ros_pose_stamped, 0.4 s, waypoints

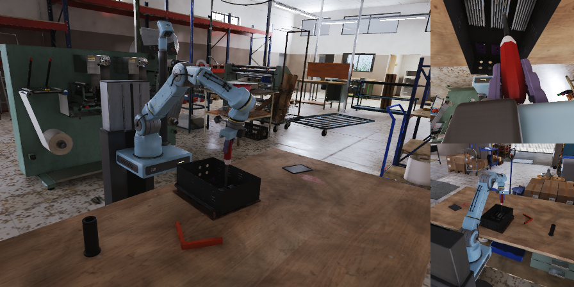R 643 12 242, -20 -5 -98, 25 -97 0, 27. Base. Camera 1338 -778 559, -67 69 -28, 70 71 4
pose: {position: {x: 0.6433, y: 0.0118, z: 0.2422}, orientation: {x: 0.986, y: 0.127, z: -0.104, w: 0.013}}
gripper: {position: 0.0267}
base: {forward: 0.0000, left: 0.0000, turn_left: 0.000}

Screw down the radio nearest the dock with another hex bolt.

pose: {position: {x: 0.6373, y: 0.0124, z: 0.2187}, orientation: {x: 0.986, y: 0.127, z: -0.104, w: 0.013}}
gripper: {position: 0.0003}
base: {forward: 0.0000, left: -0.0001, turn_left: 0.000}
